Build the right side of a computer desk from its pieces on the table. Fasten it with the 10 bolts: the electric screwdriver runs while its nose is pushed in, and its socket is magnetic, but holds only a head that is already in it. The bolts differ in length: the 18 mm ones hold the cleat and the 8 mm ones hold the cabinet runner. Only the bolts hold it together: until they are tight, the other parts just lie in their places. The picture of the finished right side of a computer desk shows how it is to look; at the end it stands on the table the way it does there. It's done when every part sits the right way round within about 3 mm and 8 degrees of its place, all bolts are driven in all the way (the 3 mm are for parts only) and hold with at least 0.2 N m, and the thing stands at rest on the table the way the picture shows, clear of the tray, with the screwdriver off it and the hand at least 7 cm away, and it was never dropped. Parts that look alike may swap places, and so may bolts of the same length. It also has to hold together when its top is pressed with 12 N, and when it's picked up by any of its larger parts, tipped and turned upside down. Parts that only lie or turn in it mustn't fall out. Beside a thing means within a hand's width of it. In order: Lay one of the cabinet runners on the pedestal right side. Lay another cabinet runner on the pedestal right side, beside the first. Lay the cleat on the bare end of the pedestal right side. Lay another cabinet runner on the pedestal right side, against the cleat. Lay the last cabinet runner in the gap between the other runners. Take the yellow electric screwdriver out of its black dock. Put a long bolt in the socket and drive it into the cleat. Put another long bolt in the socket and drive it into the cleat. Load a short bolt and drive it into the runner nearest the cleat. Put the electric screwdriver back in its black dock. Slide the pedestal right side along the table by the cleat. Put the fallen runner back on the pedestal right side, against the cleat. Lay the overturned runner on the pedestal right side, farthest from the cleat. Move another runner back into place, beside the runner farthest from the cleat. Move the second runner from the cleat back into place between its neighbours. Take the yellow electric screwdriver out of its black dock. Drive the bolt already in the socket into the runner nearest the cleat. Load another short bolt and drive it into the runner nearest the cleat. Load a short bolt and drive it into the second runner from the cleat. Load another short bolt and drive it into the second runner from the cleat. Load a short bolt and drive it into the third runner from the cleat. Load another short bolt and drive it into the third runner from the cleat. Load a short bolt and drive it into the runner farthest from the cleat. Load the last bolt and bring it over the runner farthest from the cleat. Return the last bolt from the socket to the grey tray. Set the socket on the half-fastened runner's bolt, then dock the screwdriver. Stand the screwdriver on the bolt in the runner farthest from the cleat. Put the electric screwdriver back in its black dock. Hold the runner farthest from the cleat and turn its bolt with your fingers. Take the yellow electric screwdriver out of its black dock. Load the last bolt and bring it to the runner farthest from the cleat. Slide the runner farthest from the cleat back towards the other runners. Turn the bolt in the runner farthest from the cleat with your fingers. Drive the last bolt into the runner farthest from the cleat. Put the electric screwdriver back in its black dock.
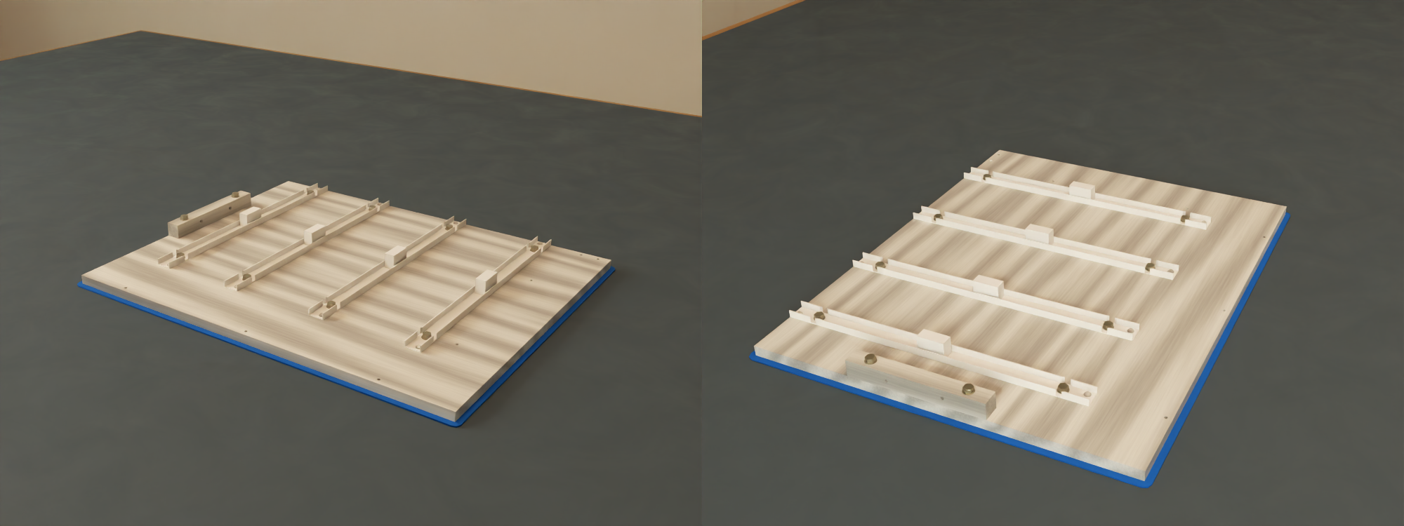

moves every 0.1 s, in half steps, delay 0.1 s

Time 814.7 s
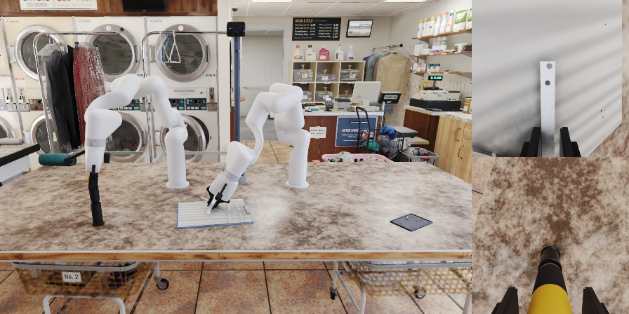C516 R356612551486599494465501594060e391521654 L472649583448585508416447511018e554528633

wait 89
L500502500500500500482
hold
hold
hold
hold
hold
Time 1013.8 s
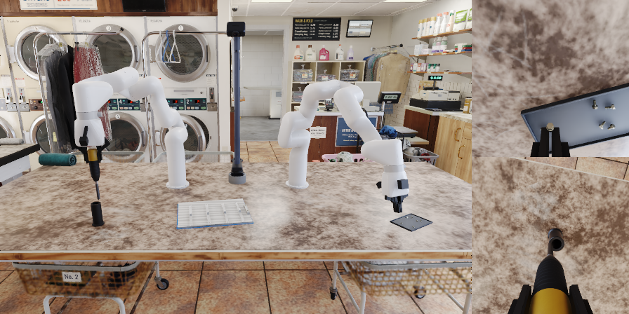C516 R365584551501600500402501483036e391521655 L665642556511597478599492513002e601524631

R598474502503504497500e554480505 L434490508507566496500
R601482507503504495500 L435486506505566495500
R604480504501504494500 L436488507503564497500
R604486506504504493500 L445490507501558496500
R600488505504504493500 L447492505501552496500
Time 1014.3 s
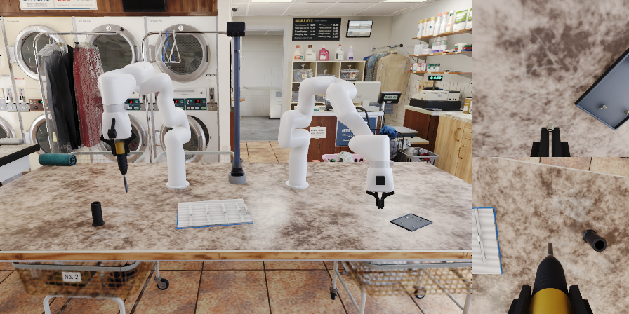C516 R390579552504600502401505486036e401517656 L649639558503597478590488459002e598521638

R594490505504502493500e500500500 L447492507501554496500
R580492504504502493500 L442494508501556496500
R553496503 L439492505499558496500
R546496499501502494500 L435492506497564495500
R542496498501502494500 L436490507495566495500
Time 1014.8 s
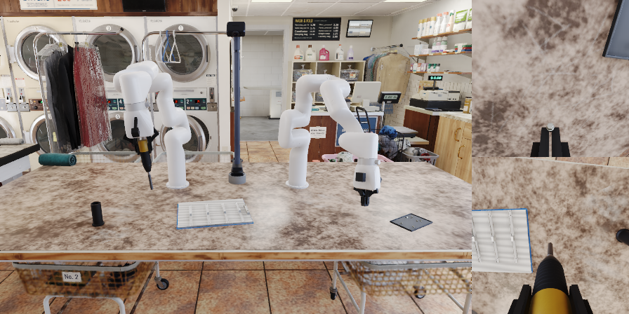C516 R411577553510599505401511488036e402517657 L633637560496597478555484418002e594518645

R549496500503502495500 L436492507495564497500
R574498500504502493500 L435492506493566496500
R593500501504502491500 L434494508493566494500
R600502503505504489500e524498487 L435492506491566494500
R604502504507504487500 L432494508491566496500
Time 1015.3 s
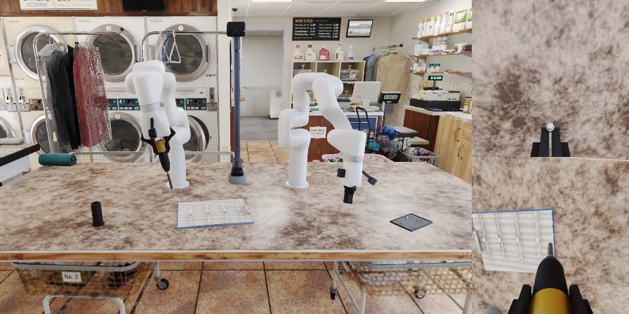C516 R430577553517598508402518491036e408516654 L616634561487597478497477403002e589516651

R604506504508504485500 L434494510489564495500
R606510504506504485500 L436494509487564495500
R602514503508504485500 L436494507487566495500
R606516504508504484500 L432496508487566495500
R606518504509504482500 L432496510485564494500
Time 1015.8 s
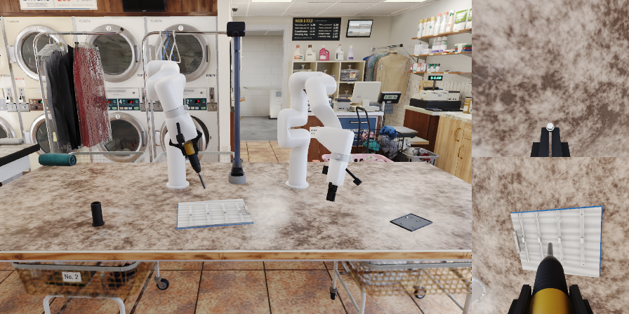C516 R462581554532594515405532497036e425516650 L596633564477595478436468430002e584515658

R598520502509504482500e567512486 L434494508483564494500
R598522504511504482500 L436496509483562496500
R602524503511504482500 L434496508481564495500
R595528501509504482500 L436498507481562495500
R595532501509504480500 L435498506479562495500
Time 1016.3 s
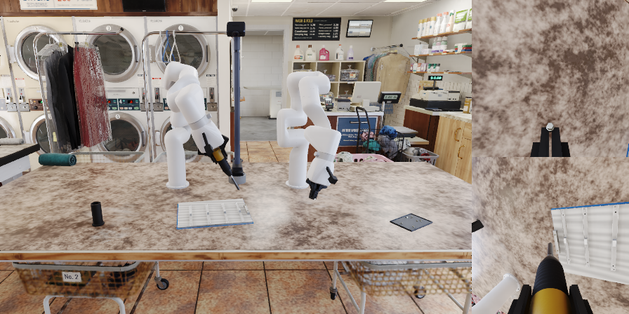C516 R487587555545586522411546503036e439520646 L580632566470593477409465478002e582515662

R584530503509504482500 L434498508477562494500
R564526502507502487500 L436498509477560494500
R541522502504502493500 L434500508477560494500
R523520506e515506500 L436500507474560496500
L436500507472560495500
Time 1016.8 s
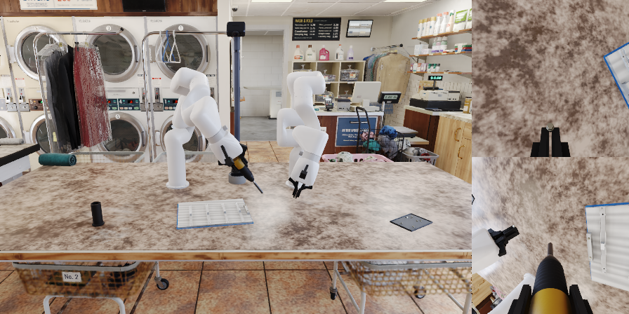C516 R505595556555579526417555508036e448524642 L562631568462590477412473540002e582515664

R500500500500500498500 L438502507473558493500
L436502507473558493500
L437502505472556495500
L436502500474550496500
L441500497480538497500
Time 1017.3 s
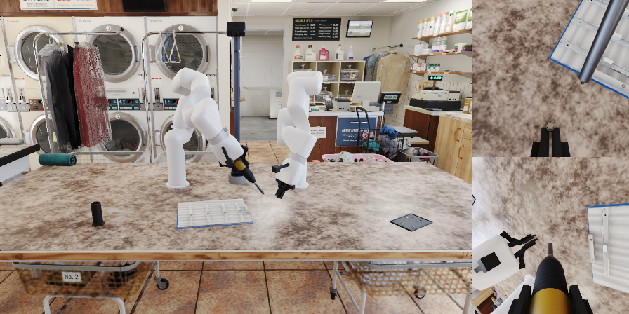C516 R506596557556579526417556508036e449524642 L545632570455586477446494584002e581515662

L454500495490522498500
L471500491
L485500494
hold
hold
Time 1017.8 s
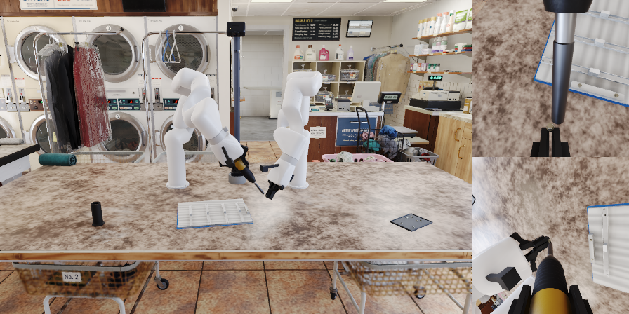C516 R506596557556579526417556508036e449524642 L535632568453585478458500591002e580515657

hold
hold
hold
hold
hold
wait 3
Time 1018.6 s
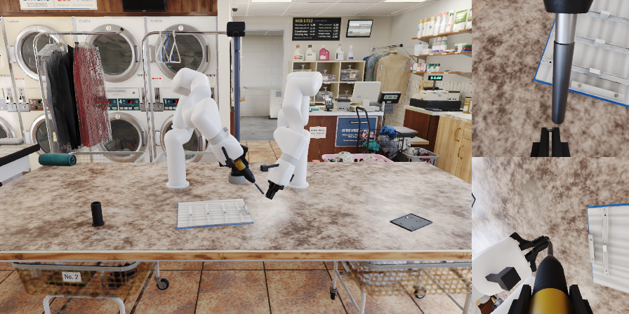C516 R506596557556579526417556508036e449524642 L536632568453585478458500591002e580515658

hold
hold
hold
hold
hold
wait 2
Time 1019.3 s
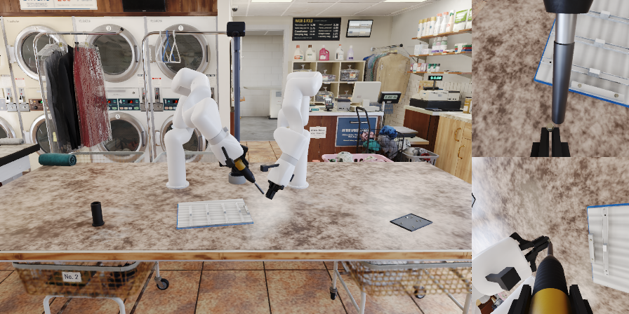C516 R506596557556579526417556508036e449524642 L536632568453585478458500591002e580515658

hold
hold
hold
hold
hold
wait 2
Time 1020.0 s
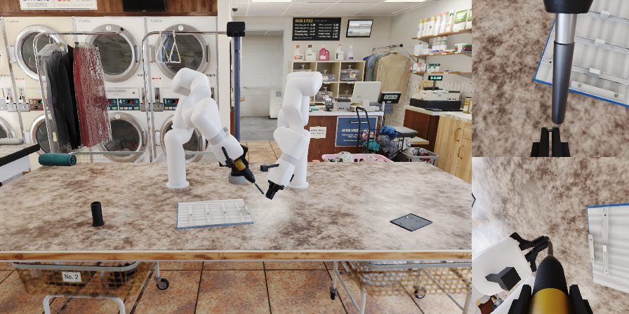C516 R506596557556579526417556508036e449524642 L536632568453585478458500591002e580515658

hold
hold
hold
hold
hold
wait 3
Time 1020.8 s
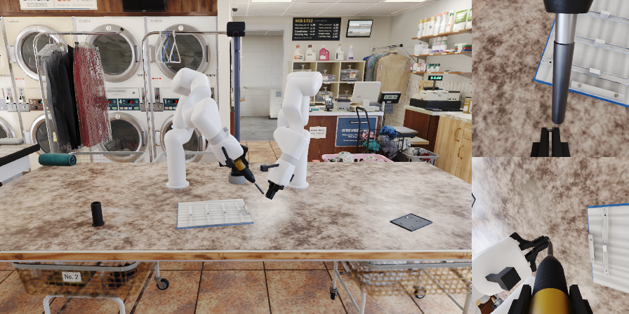C516 R506596557556579526417556508036e449524642 L536632568453585478458500591002e580515658

hold
hold
hold
hold
hold
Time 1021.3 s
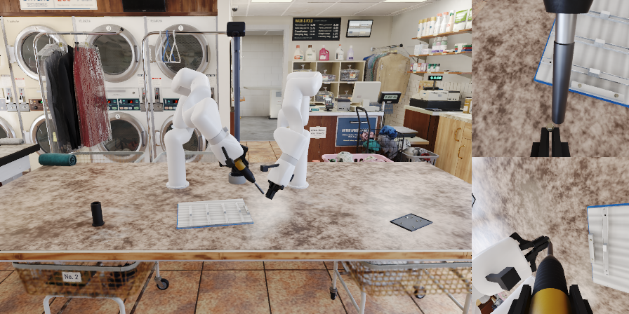C516 R506596557556579526417556508036e449524642 L536632568453585478458500591002e580515658

hold
hold
hold
hold
hold
hold
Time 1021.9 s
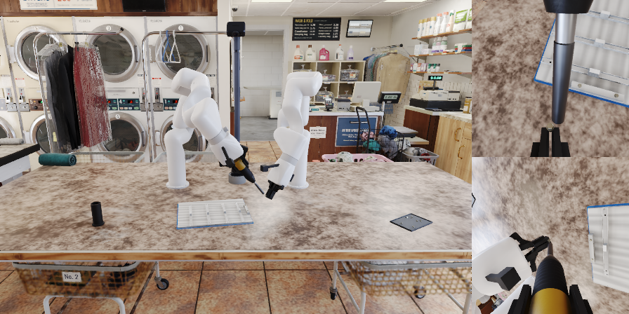C516 R506596557556579526417556508036e449524642 L536632568453585478458500591002e580515658

hold
hold
hold
hold
hold
hold
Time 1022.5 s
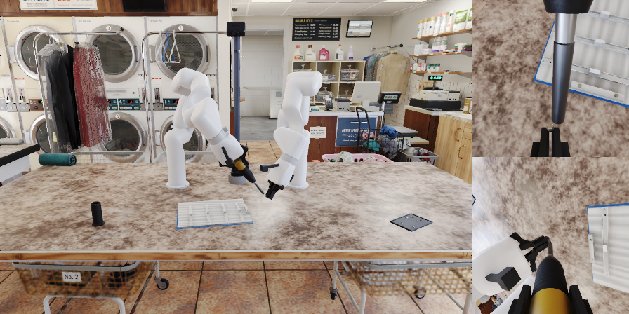C516 R506596557556579526417556508036e449524642 L536632568453585478458500591002e580515658

hold
hold
hold
hold
hold
hold
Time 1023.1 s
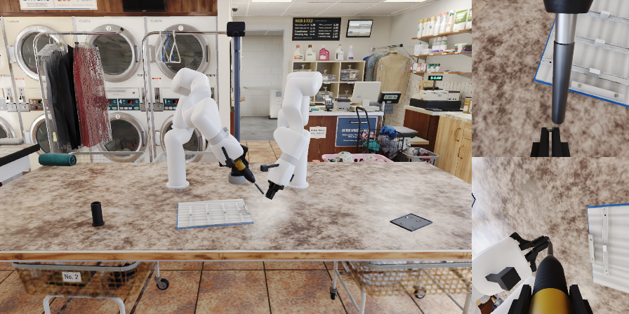C516 R506596557556579526417556508036e449524642 L536632568453585478458500591002e580515658

hold
hold
hold
hold
hold
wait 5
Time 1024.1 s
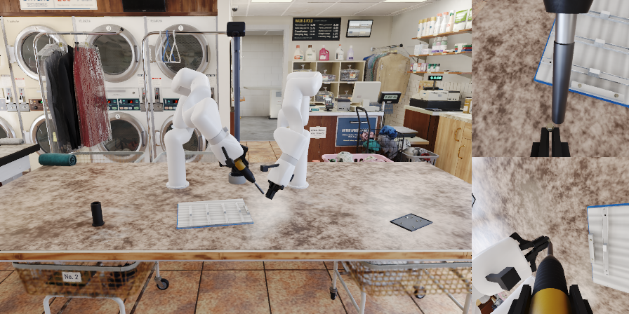C516 R506596557556579526417556508036e449524642 L536632568453585478458500591002e580515658

hold
hold
hold
hold
hold
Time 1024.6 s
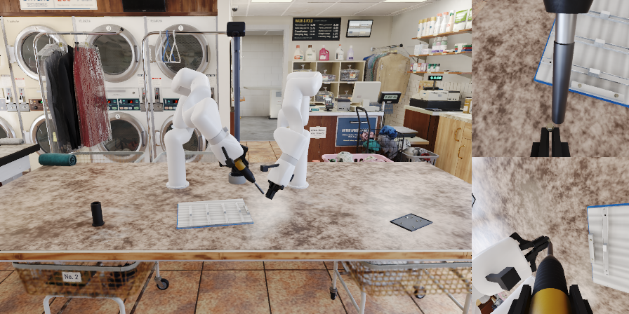C516 R506596557556579526417556508036e449524642 L536632568453585478458500591002e580515658

hold
hold
hold
hold
hold
hold
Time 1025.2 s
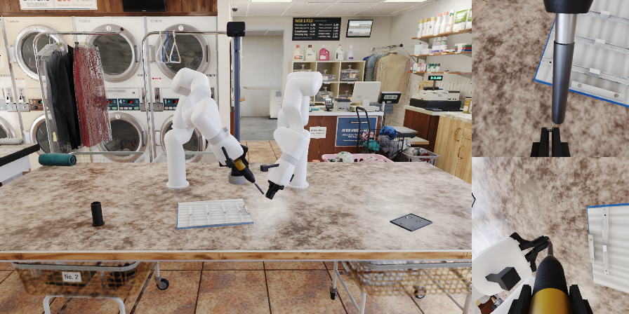C516 R506596557556579526417556508036e449524642 L536632568453585478458500591002e580515658

hold
R500500498
R503504495
R506506493
R507504496
R505504497 L500498500
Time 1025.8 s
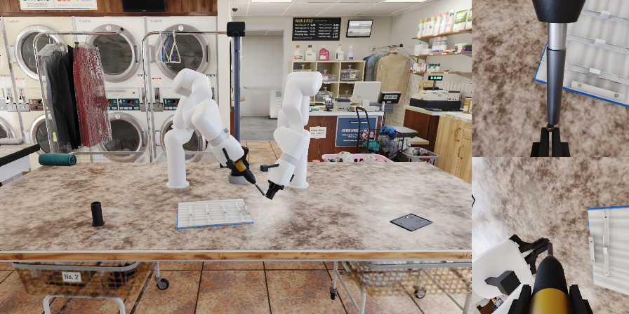C516 R507597556555579526417555508036e450526641 L536632568453585478458500591002e580515658

R504506499
R504504501 L498498500
R506504501499502498500 L496500499498502501500
R507502504
R509500504
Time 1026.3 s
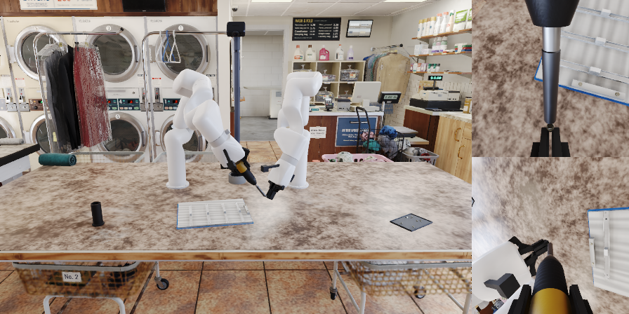C516 R507598555556579526417555508036e451526641 L536633568453585478458500591002e580515657

R511498507
R511498507503500497500
R508500508510510501500
R503504505519522507500
R505504503520528509500
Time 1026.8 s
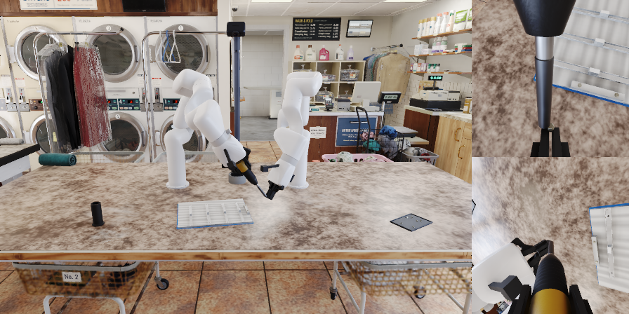C516 R508598556556579525417554516036e450525642 L536632568452585478458500591002e580515657

R503504503522528510500 L499496498500500500500
R501502502523528508500 L499496498
R501502504523530508500e510504502
R503502505522530510500
R503502505522528510500
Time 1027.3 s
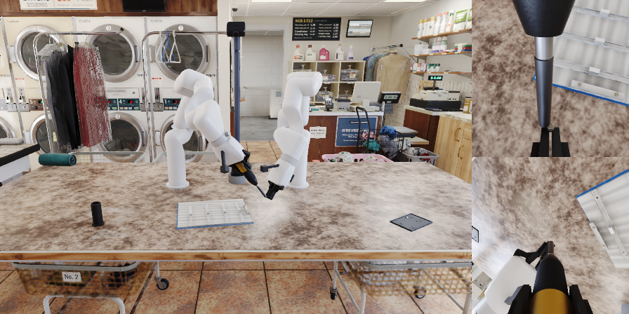C516 R508598556557579525422541548036e452526642 L536632568453585478458500591002e580515657

R503502505523528508500
R503502505523528508500
R503502505523528508500
R503502505523528508500
R503502505525528508500
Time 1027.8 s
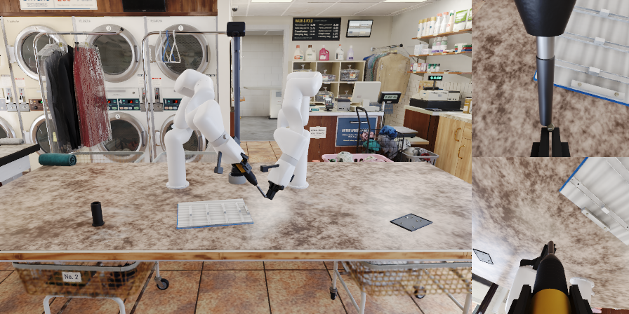C516 R508598556557579524437523574036e452526643 L536632568453585478458500591002e580515657

R503500505525528508500
R505500505523530508500
R505500505521528507500
R503500503516518504500
R501500502
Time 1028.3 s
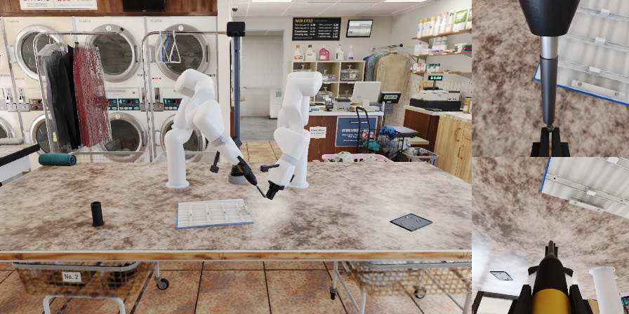C516 R508598556556579524458503591036e453526643 L536632568453585478458500591002e580515657

hold
hold
hold
hold
hold
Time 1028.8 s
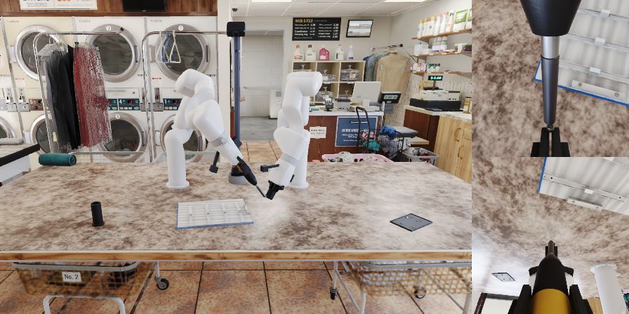C516 R508598556557579524459502591036e453526643 L536632568453585478458500591002e580515657

hold
hold
hold
hold
hold
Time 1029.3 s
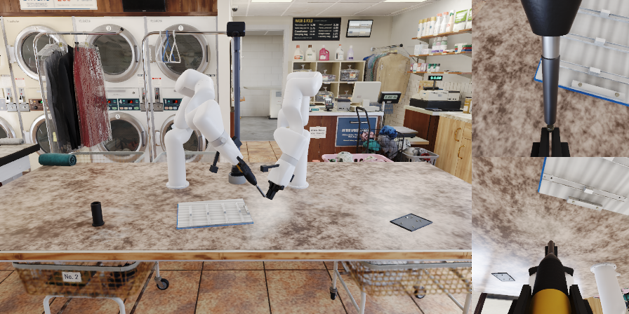C516 R508598556557579524459502591036e453526643 L536632568453585478458500591002e580515657

hold
hold
hold
hold
hold
